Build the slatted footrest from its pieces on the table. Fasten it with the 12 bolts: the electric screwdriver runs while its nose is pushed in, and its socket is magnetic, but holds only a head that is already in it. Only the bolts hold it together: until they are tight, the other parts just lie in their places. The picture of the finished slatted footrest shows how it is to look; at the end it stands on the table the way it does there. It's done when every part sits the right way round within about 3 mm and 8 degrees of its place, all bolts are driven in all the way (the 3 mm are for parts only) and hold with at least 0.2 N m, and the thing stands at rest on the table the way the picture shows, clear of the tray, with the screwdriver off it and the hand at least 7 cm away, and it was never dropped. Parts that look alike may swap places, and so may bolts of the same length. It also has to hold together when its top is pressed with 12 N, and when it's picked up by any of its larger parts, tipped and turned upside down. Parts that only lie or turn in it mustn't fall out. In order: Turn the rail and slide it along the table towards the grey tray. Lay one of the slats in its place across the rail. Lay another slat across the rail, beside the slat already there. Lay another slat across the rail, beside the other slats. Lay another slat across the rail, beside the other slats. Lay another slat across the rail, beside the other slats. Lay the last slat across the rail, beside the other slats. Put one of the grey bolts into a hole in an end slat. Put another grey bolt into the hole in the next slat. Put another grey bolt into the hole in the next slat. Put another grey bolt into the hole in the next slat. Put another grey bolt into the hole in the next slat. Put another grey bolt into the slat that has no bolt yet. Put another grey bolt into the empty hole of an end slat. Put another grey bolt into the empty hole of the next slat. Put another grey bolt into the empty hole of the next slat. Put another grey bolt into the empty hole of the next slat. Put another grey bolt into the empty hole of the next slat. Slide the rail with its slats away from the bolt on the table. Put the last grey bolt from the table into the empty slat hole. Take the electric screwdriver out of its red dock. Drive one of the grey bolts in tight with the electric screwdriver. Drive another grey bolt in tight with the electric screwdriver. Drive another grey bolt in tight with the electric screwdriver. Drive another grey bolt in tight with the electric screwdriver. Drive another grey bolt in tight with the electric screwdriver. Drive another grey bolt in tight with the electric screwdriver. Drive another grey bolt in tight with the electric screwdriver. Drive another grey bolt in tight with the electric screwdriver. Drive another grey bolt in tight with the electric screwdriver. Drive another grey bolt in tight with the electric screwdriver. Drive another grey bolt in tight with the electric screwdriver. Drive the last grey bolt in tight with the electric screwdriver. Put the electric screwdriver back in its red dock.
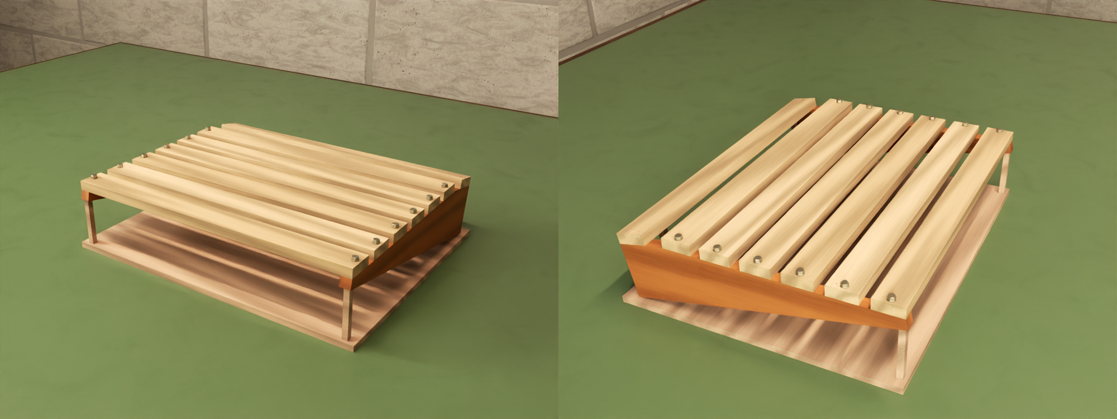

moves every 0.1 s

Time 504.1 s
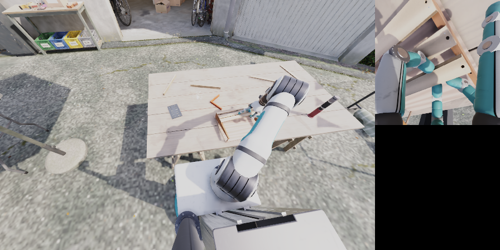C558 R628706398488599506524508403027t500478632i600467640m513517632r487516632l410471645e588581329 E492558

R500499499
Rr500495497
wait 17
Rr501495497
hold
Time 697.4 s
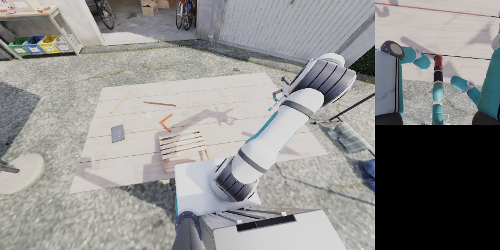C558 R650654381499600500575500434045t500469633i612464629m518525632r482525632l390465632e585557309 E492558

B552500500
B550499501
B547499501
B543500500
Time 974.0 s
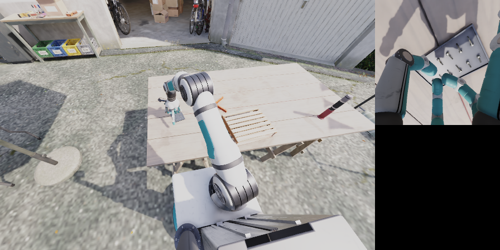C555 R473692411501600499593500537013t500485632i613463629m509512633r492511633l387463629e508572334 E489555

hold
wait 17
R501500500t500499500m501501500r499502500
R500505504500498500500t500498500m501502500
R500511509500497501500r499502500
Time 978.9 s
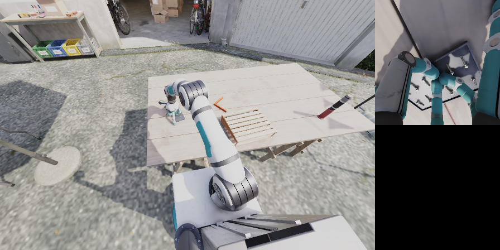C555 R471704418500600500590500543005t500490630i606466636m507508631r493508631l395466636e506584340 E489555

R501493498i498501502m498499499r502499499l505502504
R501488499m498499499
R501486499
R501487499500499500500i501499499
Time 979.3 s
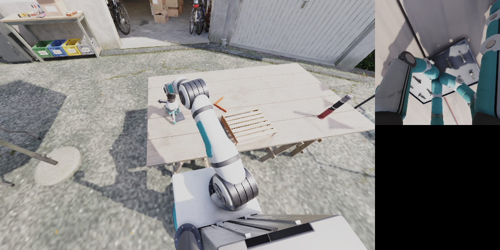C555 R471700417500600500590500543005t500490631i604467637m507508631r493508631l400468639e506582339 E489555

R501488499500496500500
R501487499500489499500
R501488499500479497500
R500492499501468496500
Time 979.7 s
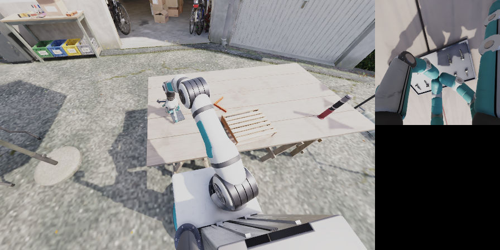C555 R471695417503600500578497562005t500490631i603466637m507508631r493508631l400468640e506579338 E489555

R500496500500461495500
R501498499499457494500
R501499499499456494500
R500499499498456494500
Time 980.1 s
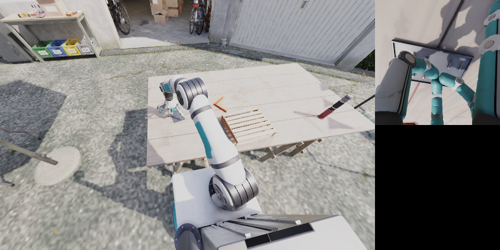C555 R471695417510599503526494596005t500490631i603466637m507508631r493508631l400468640e504579337 E489555

R500499499497456493500
R500499499496456492500
R500499499496456492500
R500499499495456492500
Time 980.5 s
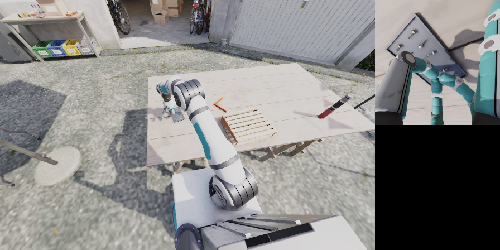C555 R471695417518598506461501592005t500490631i603466637m507508631r493508631l400468640e502581336 E489555

R501499499494456492500
R501499499493456491500
R500499500492456491500
R500499500491457490500
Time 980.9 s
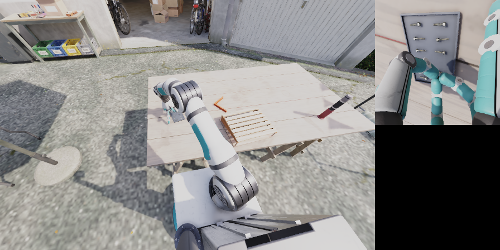C555 R471695417526596509415518549005t500490631i603466637m507508631r493508631l400468640e499582335 E489555

R500498499490457490500
R500499499490457490500
R501500499490460490500
R501501499490465491500
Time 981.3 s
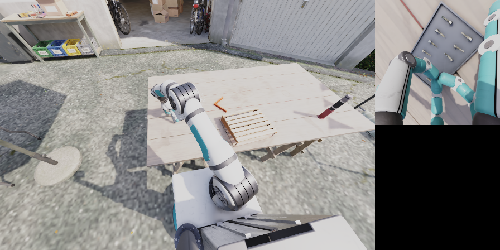C555 R471695417533593513407535489005t500490631i603466637m507508631r493508631l400468640e497583335 E489555

R500503499492472493500
R500507499495482495500
R501510499498491497500
R501511498
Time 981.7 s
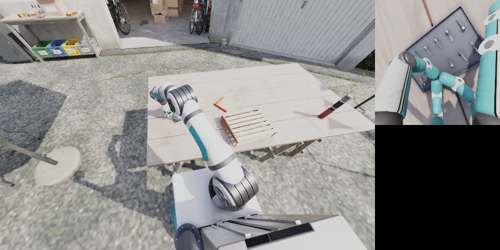C555 R471698417536592514414539466005t500490631i603466637m507508631r493508631l400468640e495586335 E489555

R501510498
R501507499500500501500
R500503500
hold
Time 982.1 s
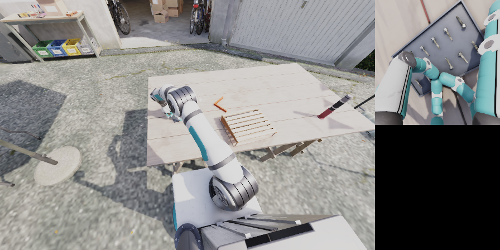C555 R471701417535592514414538465005t500490631i603466637m507508631r493508631l400468640e495588335 E489555

R501499499
R501499499500500500500
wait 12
Rl501500500
R500501499
R499503499i501500499l502500501
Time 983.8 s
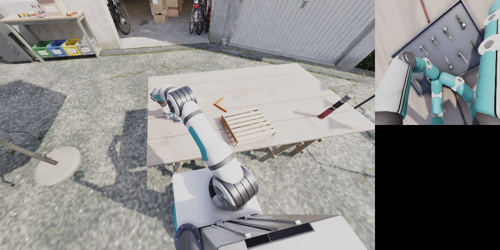C555 R470702417535592514414538465004t500490631i603466637m507507631r493507631l401468640e494588336 E489555

R499503499l503501502
Rt500501500i500501500r502500500
R499502498i501500499m498501501r502501501l503501502
R498501497500500499500
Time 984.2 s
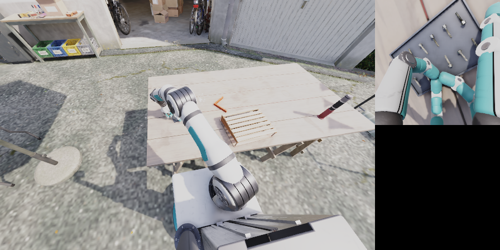C555 R469702417535593514414538465003t500490631i600468640m507506631r493506631l404469642e494589336 E489555

R497499496501500497500m497502501l501500500
R497496496502500496500
R497495497502500496500m497501500l499500499
R497494497502500496500t500501500i505498496m497500499r503500499
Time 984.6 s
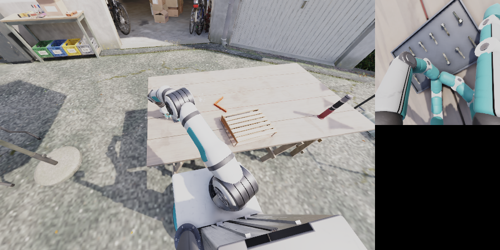C555 R469701416540590516416543466004t500491631i599468641m507507633r493507632l405469642e492590335 E489555

R496496497501500497500m497499498l498499499
R496498497
R497501499499499502500m496499497
R499502499498499506500r505500497
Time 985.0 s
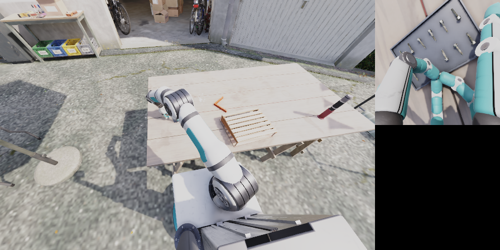C555 R467701416540590516417543466004t500491631i599468640m507508632r493507632l403468641e491590334 E489555

R500503499496500511500r504499498
R500502499494500514500
R500501498494500514500r502499499
R500500498495500513500m499499500r500499500
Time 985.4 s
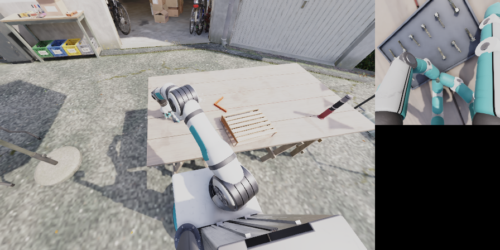C555 R466703415522597509410524463002t500491631i599468640m506507631r495507631l403468641e496587336 E489555

R500500498496500510500
R501499499497500507500
R502497499498500504500m499499499r501499499
R502494500
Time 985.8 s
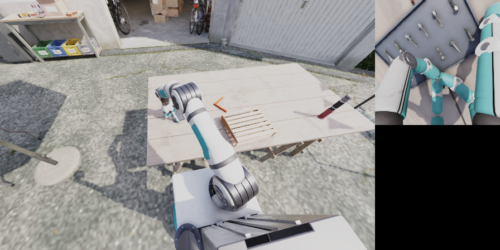C555 R466702415514599505409515462001t500491631i599468640m505507632r495506632l403468641e499585337 E489555

R501489500
R502484499499500502500
R503481499496500508500
R503483499495501512500
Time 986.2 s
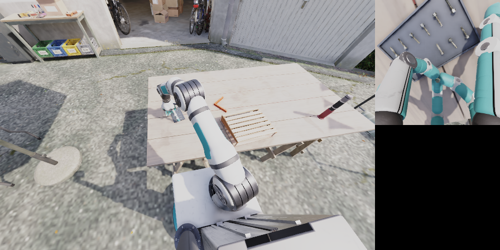C555 R466696415506600502408507462001t500491631i599468640m505507632r495506631l403468641e502581336 E489555

R502489500496500509500
hold
R500499500500500501500
R501499499
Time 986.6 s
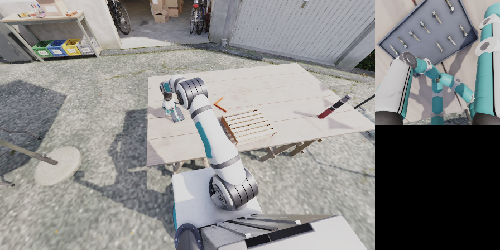C555 R466695415501600500407501462001t500491631i599468640m505507632r495506631l403468641e504579336 E489555

hold
hold
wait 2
Rt500501499
hold
